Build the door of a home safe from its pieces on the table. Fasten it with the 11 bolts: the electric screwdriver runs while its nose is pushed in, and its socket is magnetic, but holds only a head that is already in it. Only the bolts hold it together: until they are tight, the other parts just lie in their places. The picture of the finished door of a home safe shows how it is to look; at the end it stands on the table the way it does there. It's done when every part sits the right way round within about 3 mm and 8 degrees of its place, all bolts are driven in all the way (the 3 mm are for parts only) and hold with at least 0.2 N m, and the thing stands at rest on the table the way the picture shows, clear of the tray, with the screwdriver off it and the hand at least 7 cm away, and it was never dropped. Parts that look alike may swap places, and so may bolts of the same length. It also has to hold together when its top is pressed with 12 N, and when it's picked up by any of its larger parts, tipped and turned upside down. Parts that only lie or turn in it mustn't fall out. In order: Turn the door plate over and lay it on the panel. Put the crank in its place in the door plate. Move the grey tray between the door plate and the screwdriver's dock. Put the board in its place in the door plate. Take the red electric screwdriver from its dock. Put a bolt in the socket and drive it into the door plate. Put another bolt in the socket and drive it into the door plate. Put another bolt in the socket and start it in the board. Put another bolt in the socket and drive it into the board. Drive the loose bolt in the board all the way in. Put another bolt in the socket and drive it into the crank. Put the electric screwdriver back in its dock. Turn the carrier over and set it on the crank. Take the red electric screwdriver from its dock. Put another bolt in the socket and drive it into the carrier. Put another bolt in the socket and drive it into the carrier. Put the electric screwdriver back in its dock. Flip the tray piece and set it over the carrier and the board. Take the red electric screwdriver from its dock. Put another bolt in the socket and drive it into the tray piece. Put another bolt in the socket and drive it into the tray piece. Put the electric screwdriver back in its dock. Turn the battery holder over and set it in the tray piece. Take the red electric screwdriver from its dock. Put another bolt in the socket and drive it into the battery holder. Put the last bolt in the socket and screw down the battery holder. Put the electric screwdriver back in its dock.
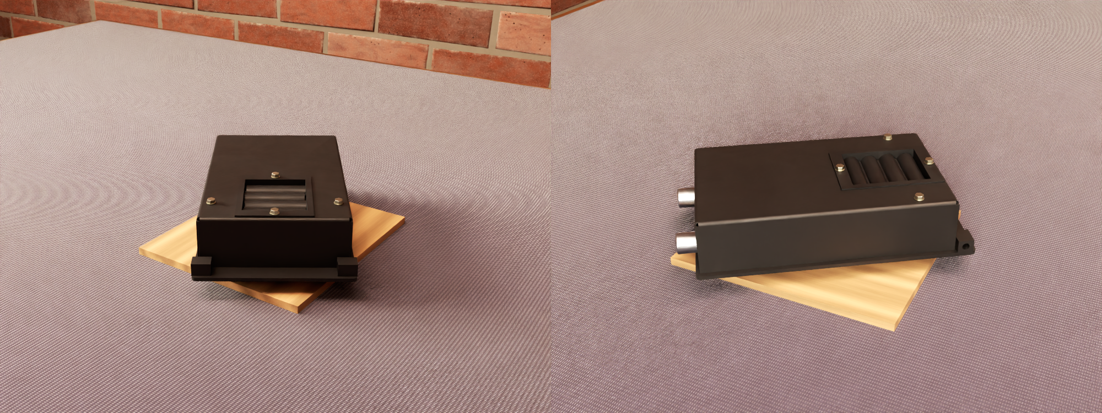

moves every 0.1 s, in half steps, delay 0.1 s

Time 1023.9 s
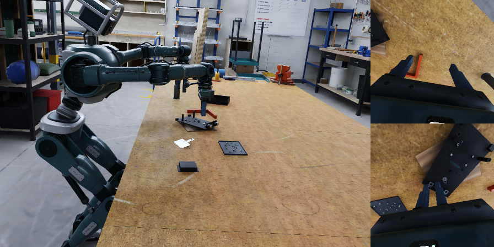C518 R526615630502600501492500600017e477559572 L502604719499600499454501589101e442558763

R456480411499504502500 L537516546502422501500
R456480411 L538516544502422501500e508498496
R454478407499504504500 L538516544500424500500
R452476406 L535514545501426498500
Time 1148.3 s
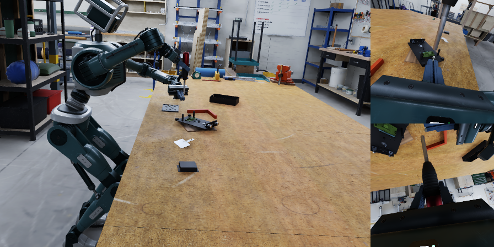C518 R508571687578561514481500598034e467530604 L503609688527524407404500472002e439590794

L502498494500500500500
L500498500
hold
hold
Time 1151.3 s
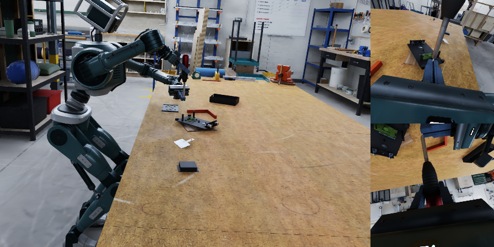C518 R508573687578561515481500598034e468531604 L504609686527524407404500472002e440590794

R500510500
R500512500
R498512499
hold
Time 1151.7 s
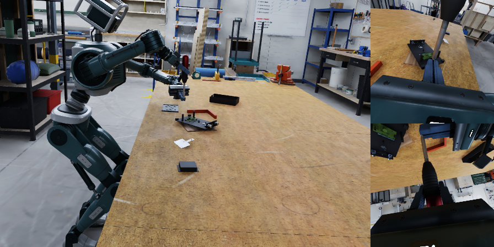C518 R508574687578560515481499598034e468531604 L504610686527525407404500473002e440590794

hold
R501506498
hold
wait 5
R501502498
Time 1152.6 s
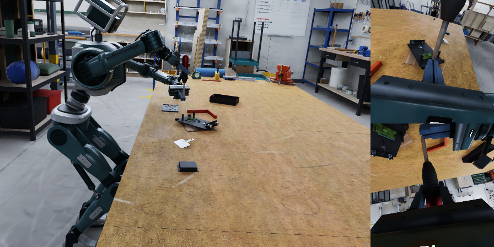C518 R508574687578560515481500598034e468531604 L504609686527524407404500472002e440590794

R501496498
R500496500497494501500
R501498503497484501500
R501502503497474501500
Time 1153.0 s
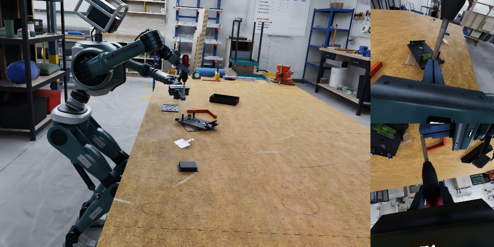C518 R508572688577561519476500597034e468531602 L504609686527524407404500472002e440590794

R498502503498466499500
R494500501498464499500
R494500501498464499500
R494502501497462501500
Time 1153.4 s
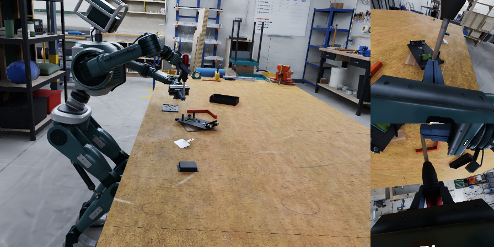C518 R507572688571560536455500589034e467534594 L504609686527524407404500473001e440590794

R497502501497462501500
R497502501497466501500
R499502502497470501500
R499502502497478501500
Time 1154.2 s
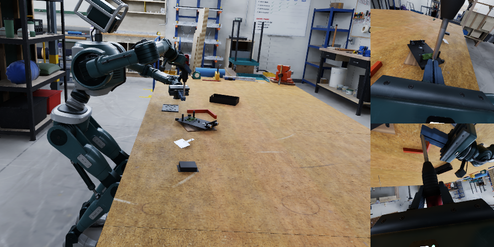C518 R507573689558561554431500573034e465540584 L504609686527524407404500472002e440590794

R502500494497534501500
R502500494498536499500e505472539
R502500494498538499500
R502500494497538501500
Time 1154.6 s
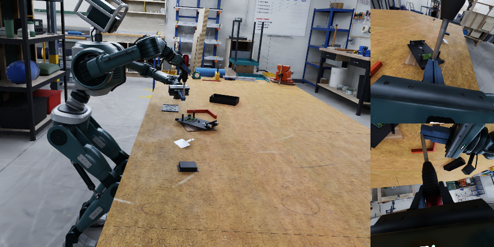C518 R508573688570560537453500588034e466535592 L504609686527524407404500473001e440590794

R502500494497536501500
R502500494500536500500
R502500494498536499500
R502500494497536501500
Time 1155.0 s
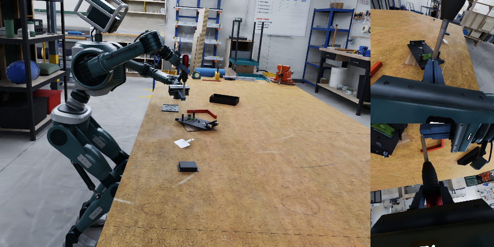C518 R508573687577561520476500597034e467532600 L504609686527524407404500472002e440590794

R500502493497538501500
R500500493497538501500
R500500493497536501500
R498500492497536501500
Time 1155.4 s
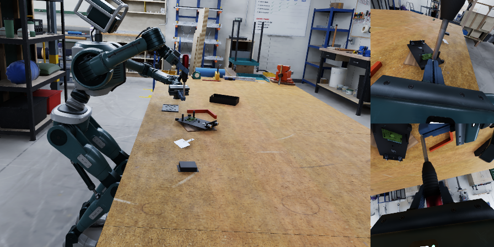C518 R508573686579561497504500600034e468529611 L504609686527524407404500473002e440590794

R498502492497536501500
R497502493497534501500e491488549
R496500495497530501500e485480545
R497500498497514501500e486480524
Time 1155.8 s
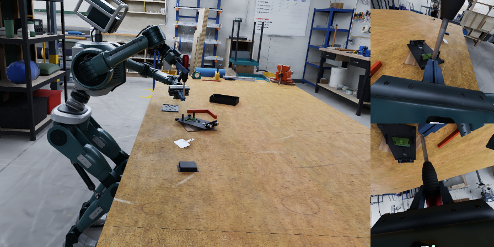C518 R508573685576561476530500595034e467527622 L504609686527524407404500473001e440590794

R500500500497488501500
R501500503497468501500
R501500503497462501500
R499500504497462501500
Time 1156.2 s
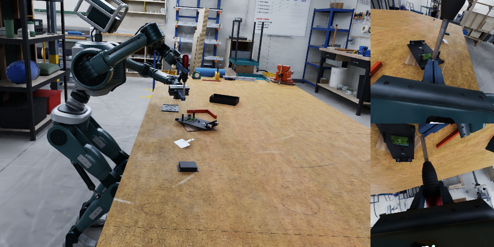C518 R508573685578560484520500598034e466525621 L504609686527524407404500473002e440590794

R499502504497460501500
R498502506499460502500
R498500506499462502500
R498500506497472501500
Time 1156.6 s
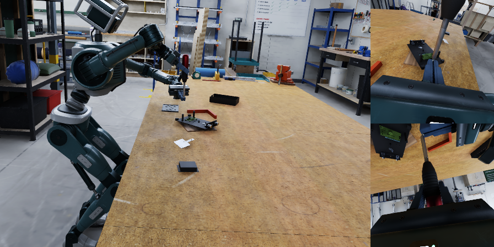C518 R508573686579560507491500600034e466526609 L504609686527524407404500473002e440590794

R499500502499486502500
hold
L500498500
hold
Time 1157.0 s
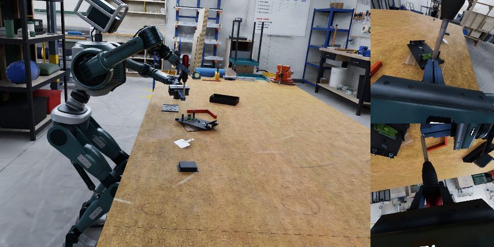C518 R508573687578561514482500598034e466527604 L504609686527524407404500473002e440590794

hold
R499496502
R499492502
hold
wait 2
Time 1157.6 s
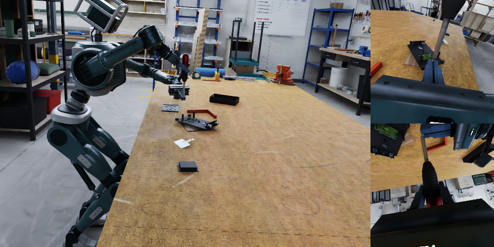C518 R508572687578561514482501598034e466527604 L504609686527523407404500472002e440590794

hold
hold
hold
R500496500
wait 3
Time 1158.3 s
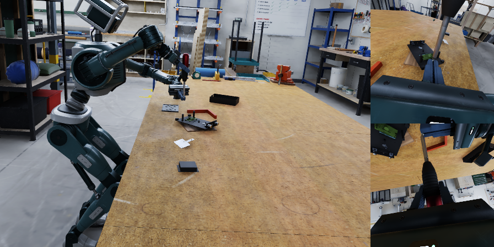C518 R508572687578561514482501598034e466527604 L504609686527524407404500472002e440590794

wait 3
R498500499
R498504499
R500504500500492500500
R501500506500480500500
R499498504500472500500
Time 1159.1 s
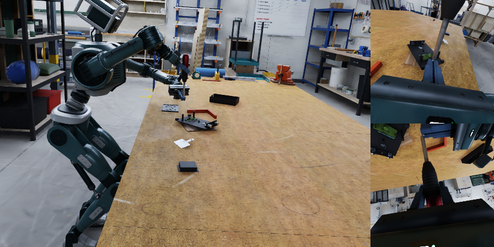C518 R508573687577561518477501597034e466528603 L504609686527524407404500472002e440590794

R497498505500466500500
R495498504500464500500
R493498503500464500500
R493500503500462500500
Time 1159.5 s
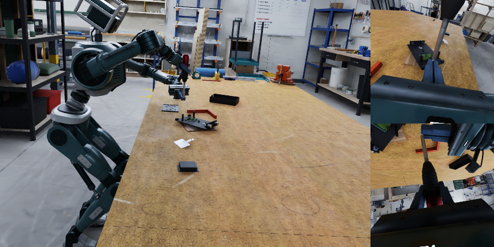C518 R508573688570561536453501589034e465531594 L504609686527524407404500473002e440590794

R496500502500462500500
R499500502500466500500e491514467
R499498502500472500500
R499498502500482500500
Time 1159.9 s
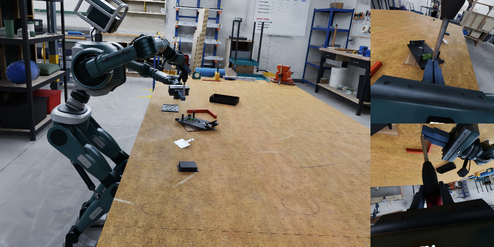C518 R507573689557561555430501571034e463536584 L504609686527524407404500472002e440590794

R501500503
R502500501500506500500
R502498501500520500500
R501498498500530500500
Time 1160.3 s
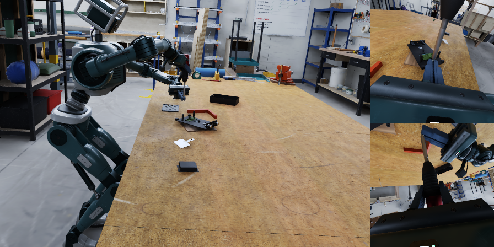C518 R507573689558561554432500574034e464536585 L504609686527524407404500472002e440590794

R501500496498534499500
R500500493500536500500
R500498493500538500500
R502498494500536500500
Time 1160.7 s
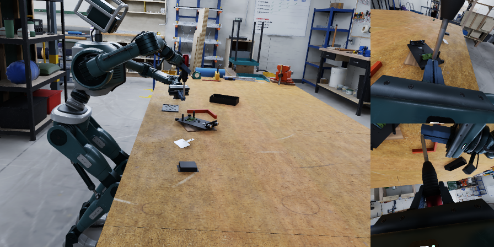C518 R508573688570561538451500587034e465533591 L504609686527524407404500473002e440590794

R501498496500536500500
R502498494499536502500
R501498496499536502500
R501500496500536500500
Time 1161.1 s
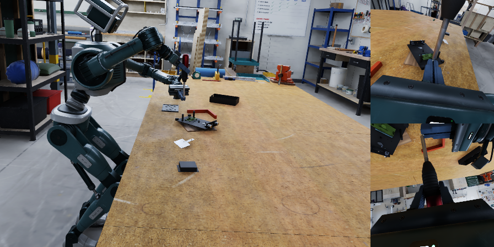C518 R508572687577561518477501597034e466529601 L504609686527524407404500472002e440590794

R499500494500536500500
R499498494500538500500
R499498494498536499500
R499498494500536500500
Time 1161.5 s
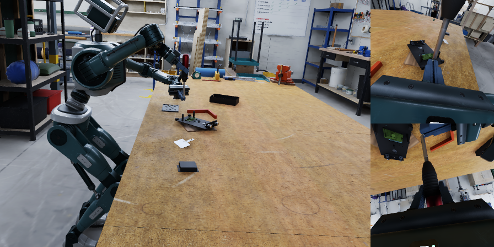C518 R508572686579561496505501600034e466526612 L504609686527524407404500472002e440590794

R497500493500536500500
R498500496500534500500
R498500496500530500500 L500500500
R498500499500508500500
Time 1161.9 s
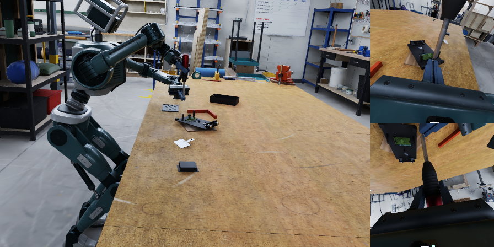C518 R508572685575561475531501595034e466525623 L504609686527524407404500472002e440590794

R499500502500480500500
R501498503500466500500
R501498506500464500500
R500500507500464500500
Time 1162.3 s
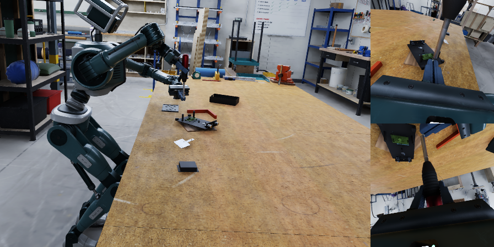C518 R508573685578561488514501599034e466525617 L504609686527524407404500472002e440590794

R500500507500462500500
R499498504500462500500e497504447
R499498504500464500500
R499498504500476500500
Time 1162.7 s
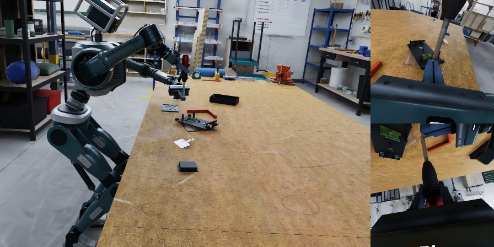C518 R508573686579561508489501599034e466526609 L504609686527524407404500472002e440590794

R499500502500490500500 L500498500
hold
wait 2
R500498500
R500494500
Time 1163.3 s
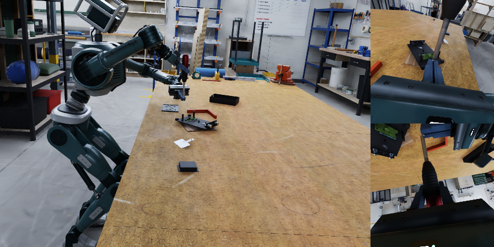C518 R508573687578561514482501598034e466527604 L504609686527524407404500472002e440590794

R500492500
hold
hold
hold
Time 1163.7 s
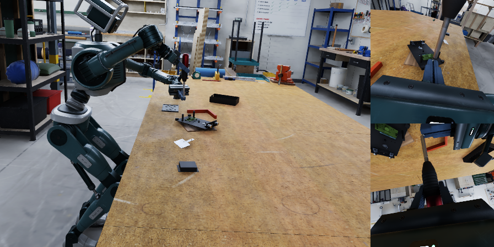C518 R508572687578561514482501598034e465527604 L504609686527524407404500472002e440590794

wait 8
R500496500
R500492500
R498486499
R501480496
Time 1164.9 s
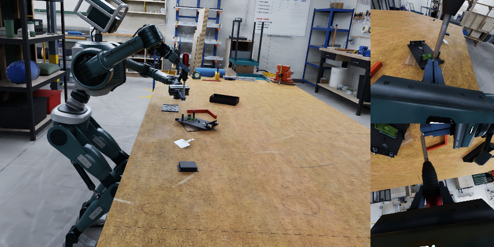C518 R508571687578561514482501598034e465526604 L504609686527524407404500472002e440590794

R502474487 L498500503
R506474470 L496500509
R508480455 L492498519505502496500
R512486446 L488500528513504487500
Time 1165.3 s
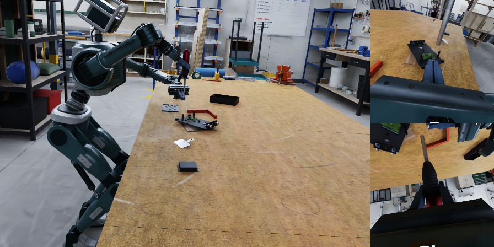C518 R509566682578561514482501598034e464525601 L503609688527524407404501472002e439590794

R512490450 L485504533527512474500
R507496464 L483510537540518462500
R503498478 L480518534550526454500e494454516
L481522533554532452500
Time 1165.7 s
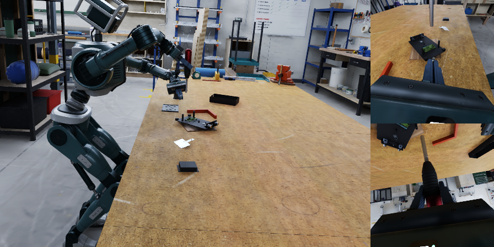C518 R511565673578561514482501598034e461527590 L500610695525540412405528486002e436584798

L481522533555538453500
L481522533554542454500
R500498500 L481520533552546458500
L482522534552550462500
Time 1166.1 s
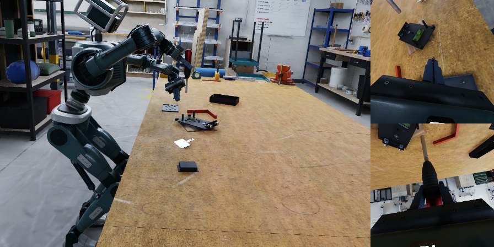C518 R511565672578561514482501598034e461527589 L496615702519565427423557530002e436577799

L481522536554554466500
L481520536553560468500e522476488
L481518536551564474500
L480520537549566480500
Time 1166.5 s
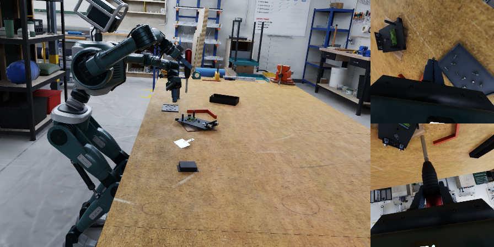C518 R511565672578561514482501598034e461527589 L492620710512586450462550578002e440573798

L479520539547570483500
L477518538547572488500
L480516534543568493500
L482518531537562498500
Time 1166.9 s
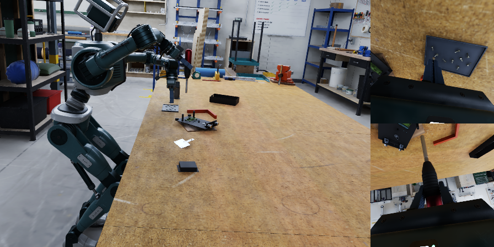C518 R511565672578561514482501598034e461526589 L487624719504598480514520597002e445570795

L487522527529550503500e521490483
Re494500501 L489526519522536503500
L493524510513522502500e511502491
L496520502504510501500
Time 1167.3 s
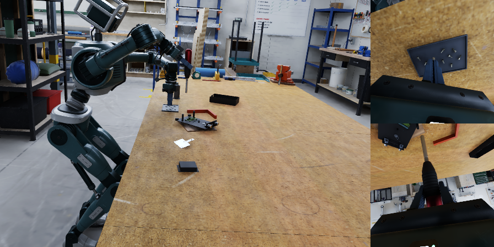C518 R511565672578561514482501598034e460526589 L484630724499600500547501588002e450569790

L500510500
L498508499500500500500
L500502500
hold
